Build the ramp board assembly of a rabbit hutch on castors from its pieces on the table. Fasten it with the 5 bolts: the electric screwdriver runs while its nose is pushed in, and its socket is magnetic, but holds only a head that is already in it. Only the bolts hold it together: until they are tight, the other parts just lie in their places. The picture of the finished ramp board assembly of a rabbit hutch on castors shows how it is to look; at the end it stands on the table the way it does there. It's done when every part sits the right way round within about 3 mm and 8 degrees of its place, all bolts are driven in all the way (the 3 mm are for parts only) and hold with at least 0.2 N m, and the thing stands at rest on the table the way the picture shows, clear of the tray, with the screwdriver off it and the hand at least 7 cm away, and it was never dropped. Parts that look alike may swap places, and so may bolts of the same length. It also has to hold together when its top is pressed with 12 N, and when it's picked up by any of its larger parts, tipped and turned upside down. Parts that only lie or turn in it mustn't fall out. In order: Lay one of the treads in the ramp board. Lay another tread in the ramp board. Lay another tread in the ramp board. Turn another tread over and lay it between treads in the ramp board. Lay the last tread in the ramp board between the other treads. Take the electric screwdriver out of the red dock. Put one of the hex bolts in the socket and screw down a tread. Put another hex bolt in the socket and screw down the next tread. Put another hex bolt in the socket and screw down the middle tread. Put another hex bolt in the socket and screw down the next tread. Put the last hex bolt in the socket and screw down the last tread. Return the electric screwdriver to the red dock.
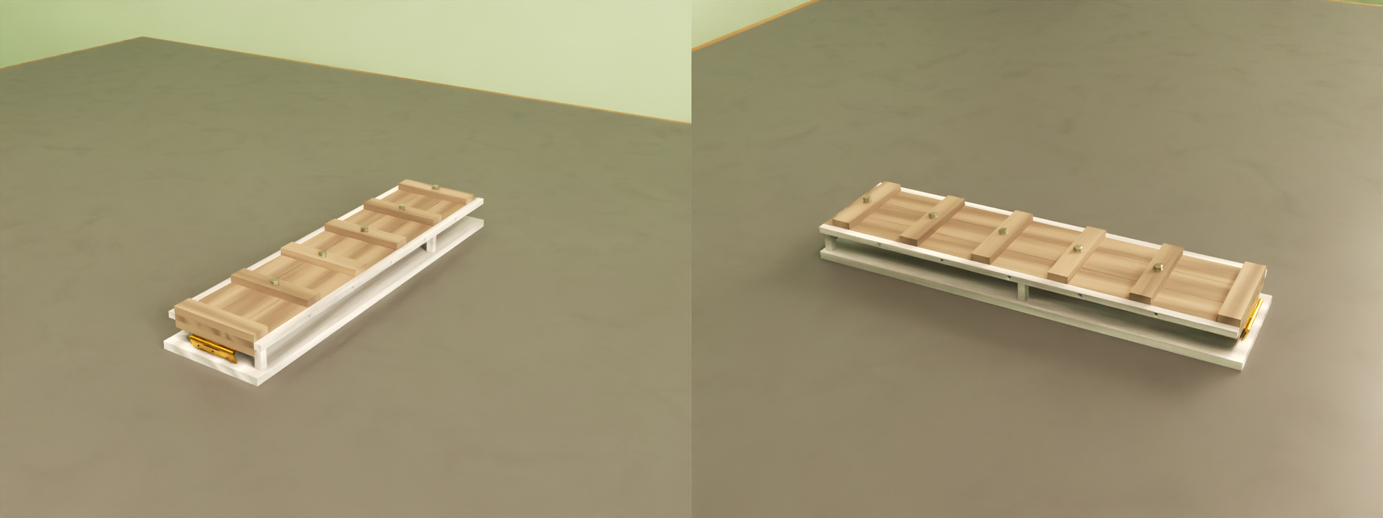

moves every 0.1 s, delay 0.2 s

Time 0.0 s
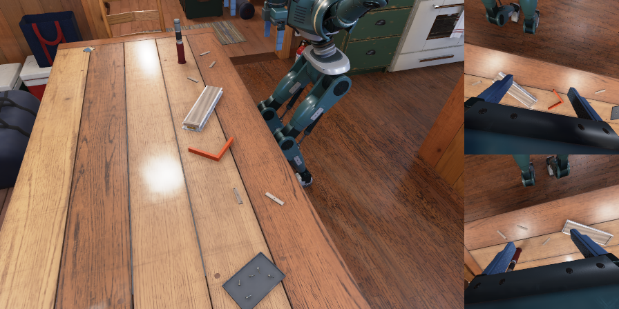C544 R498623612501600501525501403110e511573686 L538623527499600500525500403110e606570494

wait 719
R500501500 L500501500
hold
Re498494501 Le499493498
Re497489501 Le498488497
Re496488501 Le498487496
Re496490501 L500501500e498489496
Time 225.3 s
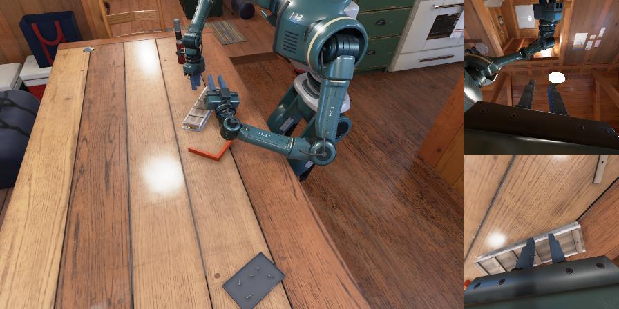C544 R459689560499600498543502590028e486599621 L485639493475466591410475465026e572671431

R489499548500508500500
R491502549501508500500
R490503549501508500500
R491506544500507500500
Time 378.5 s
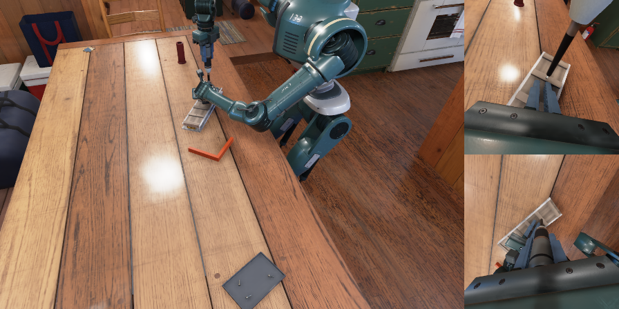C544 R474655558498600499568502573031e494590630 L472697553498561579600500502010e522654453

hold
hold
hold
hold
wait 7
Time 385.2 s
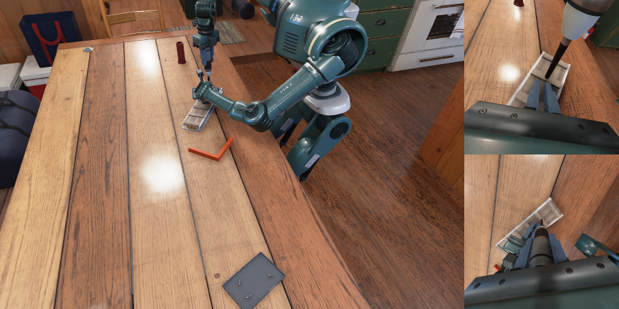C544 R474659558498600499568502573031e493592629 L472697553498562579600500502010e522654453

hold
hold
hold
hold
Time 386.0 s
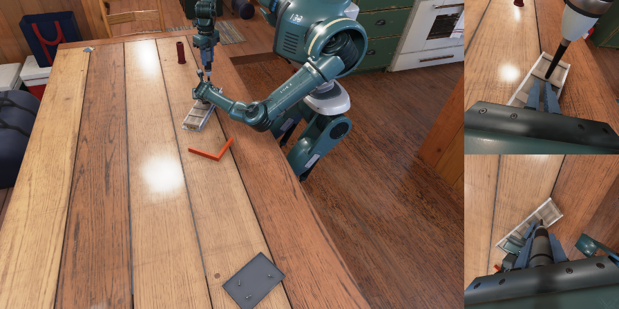C544 R474659558498600499568502573031e493592629 L472697553498562579600500502010e522654453

R500504501
hold
R500504500
hold
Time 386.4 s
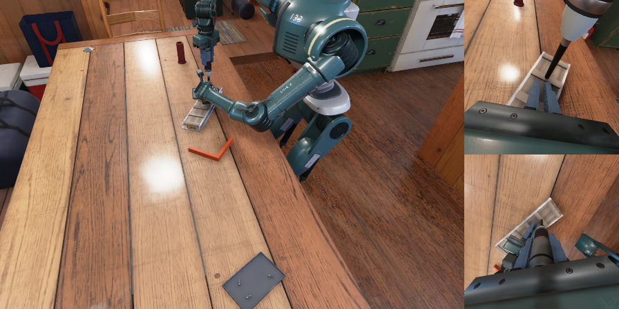C544 R474659558498600499568502573031e493592630 L472697553498562579600500502010e522654453

hold
R500504501
hold
hold
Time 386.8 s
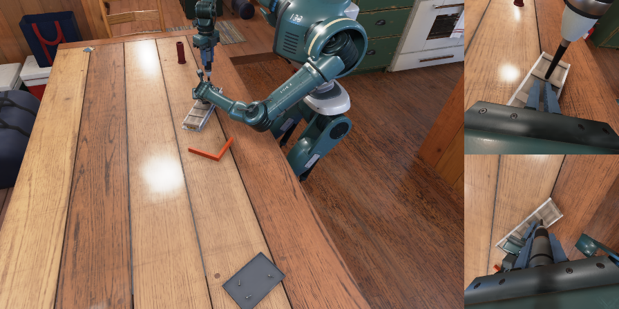C544 R474659558498600499568502573031e493592629 L472697553498562579600500502010e522654453

R500504500
hold
hold
hold
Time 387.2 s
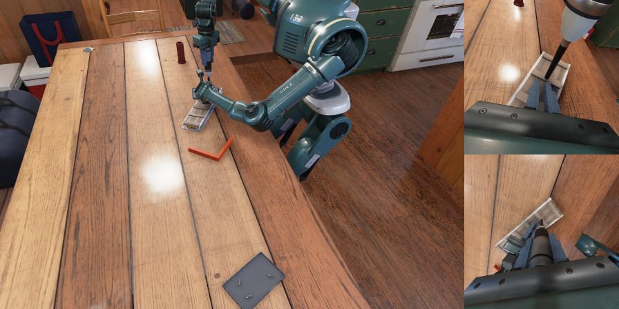C544 R474659558498600499568502573031e493592630 L472697553498562579600500502010e522654453

R500504500
hold
hold
R500504501
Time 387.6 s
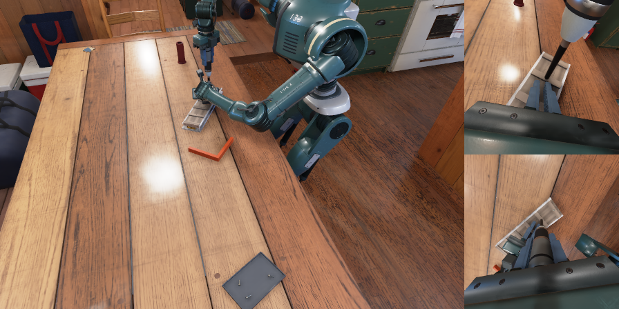C544 R474660558498600499568502573031e493592630 L472697553498562579600500502010e522654453

hold
R500504500
R499505500
hold
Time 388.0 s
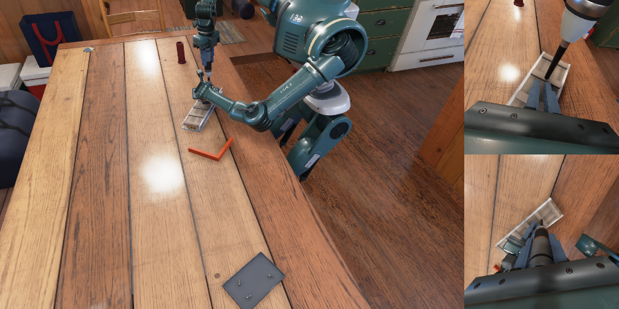C544 R474660558498600499568502573031e493592630 L472697553498562579600500502010e522654453

hold
R500504500
hold
hold
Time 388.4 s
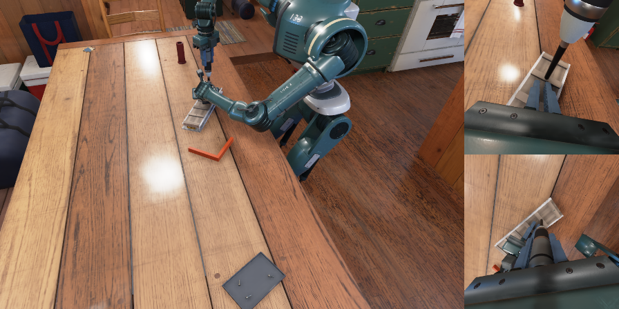C544 R474660558498600499567501574031e493592629 L472697553498562579600500502010e522654453

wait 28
R500503500
R500499501
R500494501
R500491500
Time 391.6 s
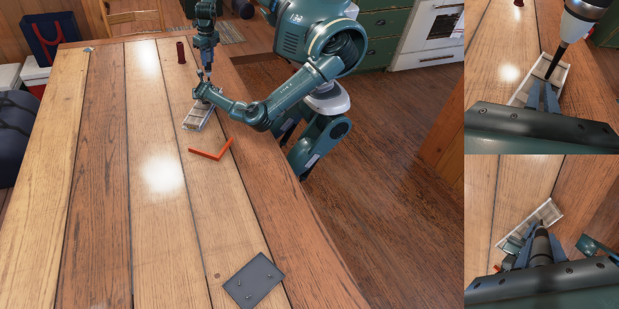C544 R474660558498600499568502573031e493592629 L472697553498562579600500502010e522654453

R500485500
R500480500
R500481500
R500486500
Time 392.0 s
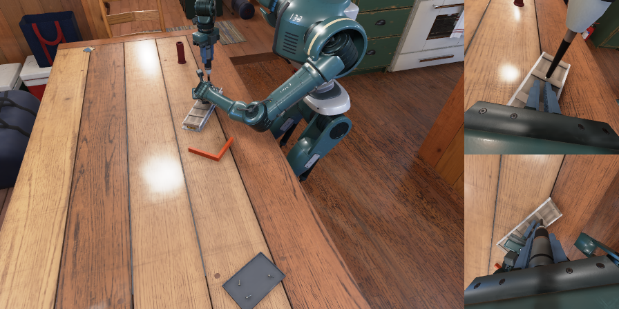C544 R474656558498600499568502573031e494591630 L472697553498562579600500502010e522654453

R500491500
hold
R499499500
hold
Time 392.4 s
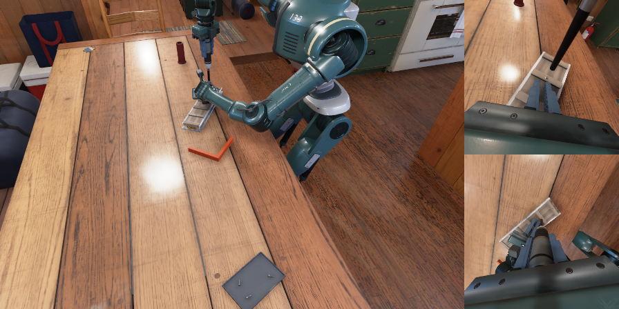C544 R474650558498600499568502573031e494589630 L472697553498562579600500502010e522654453

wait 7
R500499500
hold
hold
hold
hold
hold
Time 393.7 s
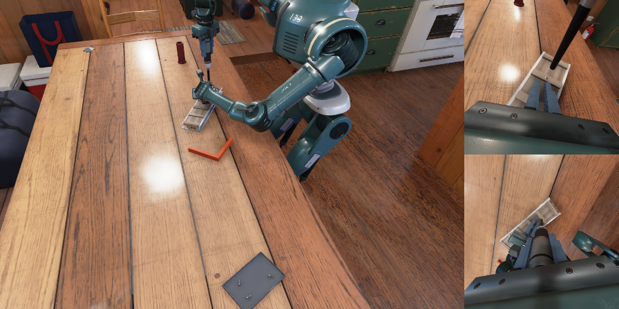C544 R474650558498600499568502573031e494589630 L472697553498562579600500502010e522654453

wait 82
R500498499e500495499 L500501499
R500495496 L500494499
R500490491 L501485496499499499504
R501483486 L503479486499496498500
R502478482 L504482472498493497500
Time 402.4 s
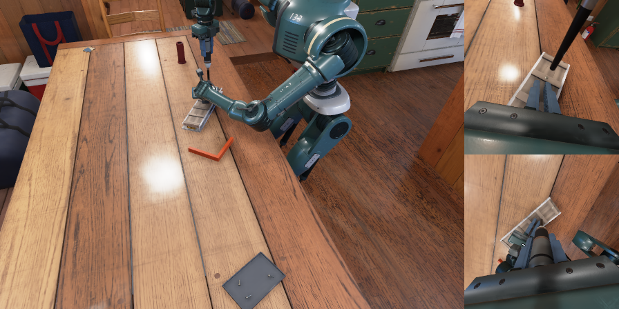C544 R474649557499600499568502573031e494588630 L472695553499562578600500502010e522653453

R502478481 L506490459497489495500
R502482484 L507497451496487494500
R501487489 L507500449496486493500
R500492494 L507501449496486493503
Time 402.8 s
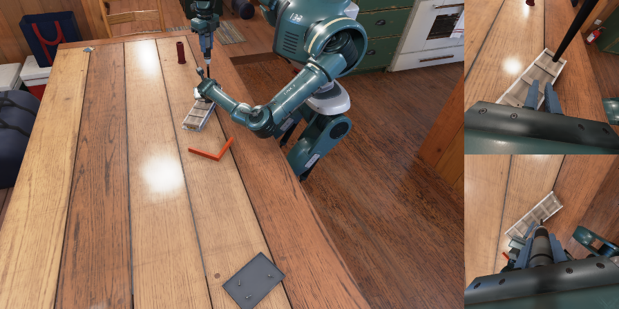C544 R475640550498600499568502573031e491583624 L474689539492565575599494515014e523649440

L507501448496486493500
L508501448496487493496e524487464
L508501447496486492500
L508501447496486492500
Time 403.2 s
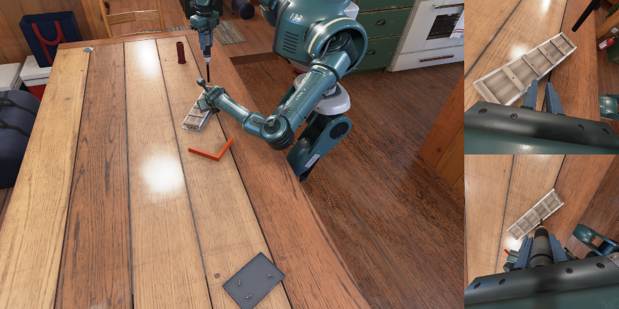C544 R475637547498600499568502573031e490581621 L477689516483571569592486536015e533645422

L508501446496486493500
L509501446496486493500
L508501447496486493500
L508501447496486493500
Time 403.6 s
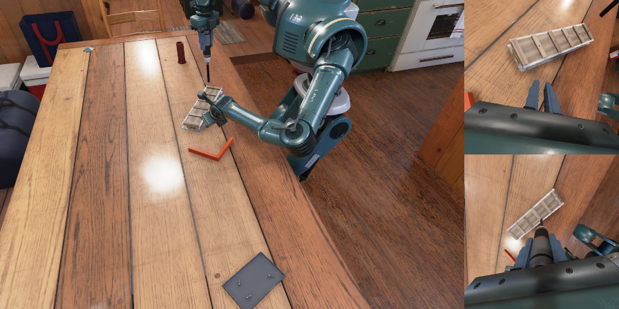C544 R475637547498600499568502573031e490581621 L480690493477577560580480556011e545639409

L508501447496487493500
L508500448496487493500
L508500447496486493500e524480486
L509500447496486493500
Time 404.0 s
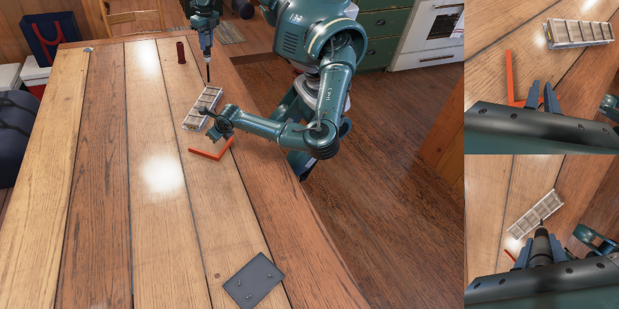C544 R475637547498600499568502573031e490581621 L484690469474582551564476573011e558632400

L509499446495486493500
L508499446495486493500
L508500448496486493500
L509501447496486493500
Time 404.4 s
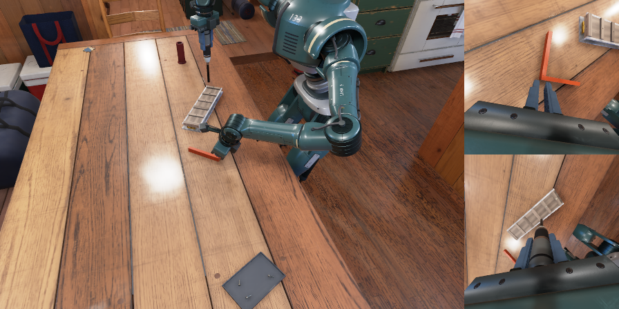C544 R475637547498600499568502573031e490582621 L488690446473588539545475586011e569625394

L510501448496486493500
L510501447496486493500
L509500447496486493500
L509500446495486493500
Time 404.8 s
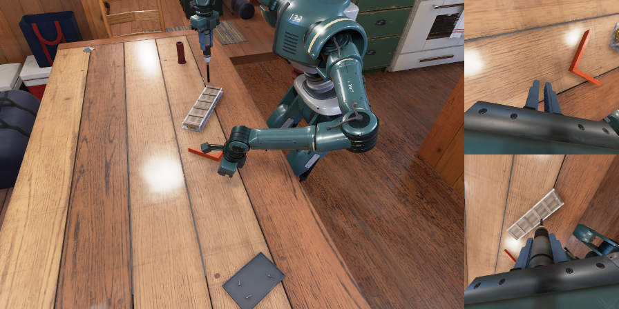C544 R475637547498600499568502573031e490581621 L492690423476593529523476595011e577620393

L510500445495486493500
L510500446496486493500
L510499447496486493500
L510500448495486493500e496496500
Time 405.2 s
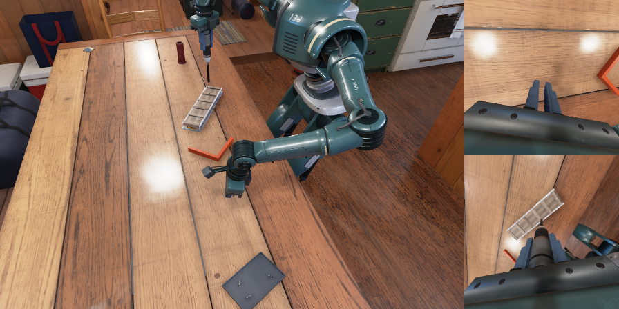C544 R475637547498600499568502573031e490581621 L497690399481596518500481598011e580617392

L510500447495486493500
L509500448496486493500
L510500448496486493500
L509499448495486494500
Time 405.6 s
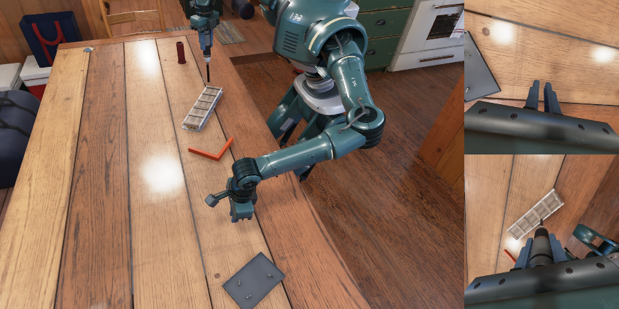C544 R475637547498600499568502573031e490581621 L501690376488599509477488597011e578616392

L509499452495487494500
L508499458496489494500
L505500470497493496500
L502500483498496498500
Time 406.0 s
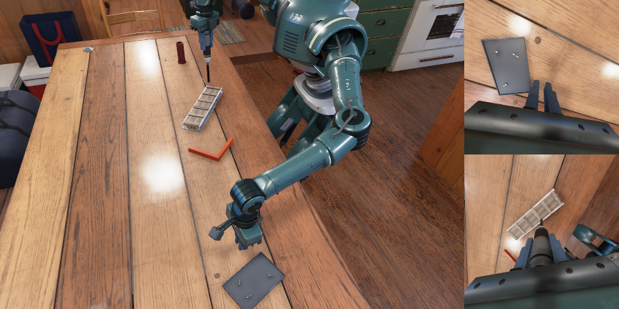C544 R475637547498600499568502573031e490581621 L506689355496600502457497590011e571618393

L501500493499498499500
hold
hold
hold
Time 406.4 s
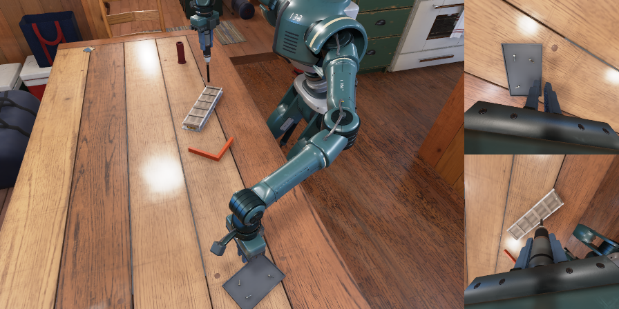C544 R475637547498600499568502573031e490581621 L507689348499600500452500588011e565619394

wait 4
B500503500
B500511500
B500519500
B501526500
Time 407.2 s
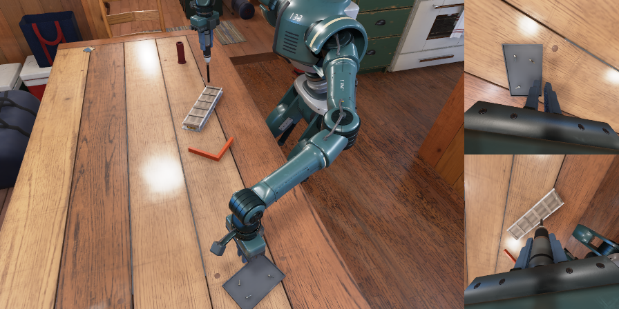C544 R475638547498600499568502573031e490581621 L507689347499600500452500588011e565619394

B501529500
B500529500
B500526500
B500520500
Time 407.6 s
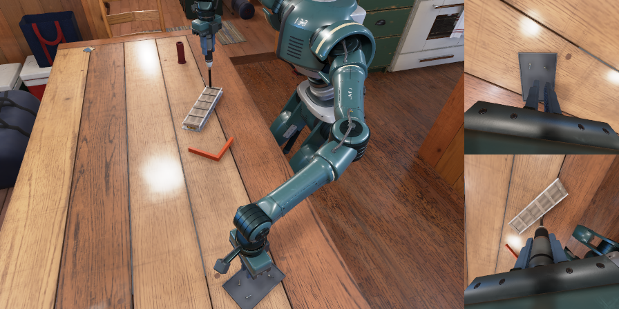C544 R478637536498600499568502573031e492581611 L510689336499600500452500588011e568619384

B500512500
hold
R500499501
hold
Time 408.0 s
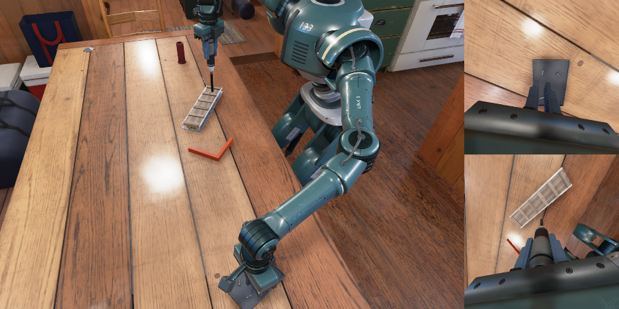C544 R480637528498600499568502573031e495581602 L512689329499600500452500588011e570619375

hold
hold
hold
hold
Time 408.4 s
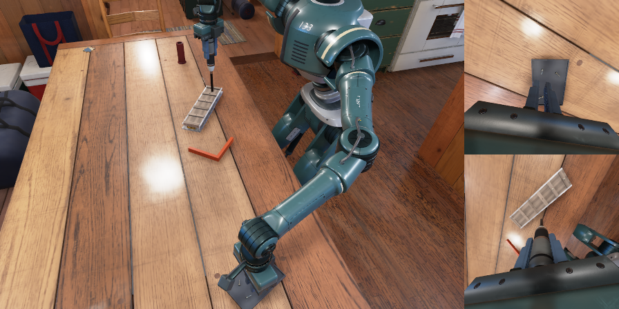C544 R480637528498600499568502573031e494581602 L512689329499600500452500588011e570619375

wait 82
L500501500
L500508500
R500498500 L501516500500501499500
R499498500 L501525500
L500530500
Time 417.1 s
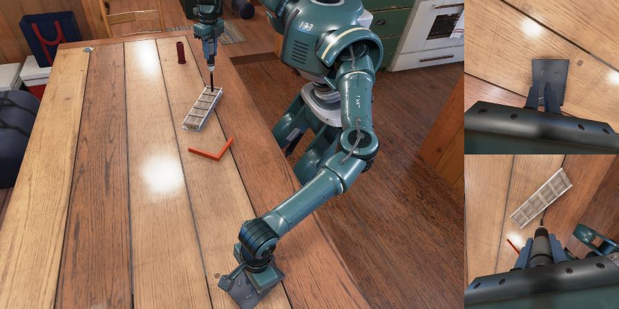C544 R480637528498600499568502573031e494581602 L512690329499600500452500588011e570620376

L500526500
L500517500
L500511500
L500508500
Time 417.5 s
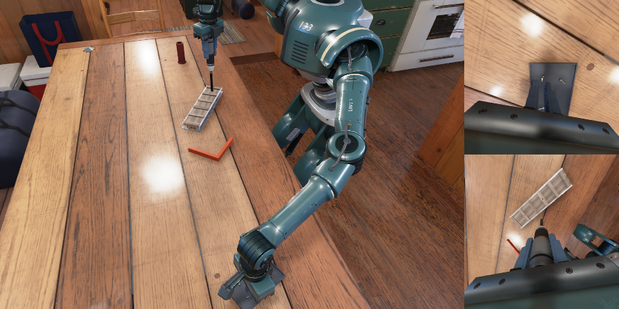C544 R479637528498600499568502573031e494581602 L512702329500600500453500588011e565625378

L500504500
L500502500
hold
hold
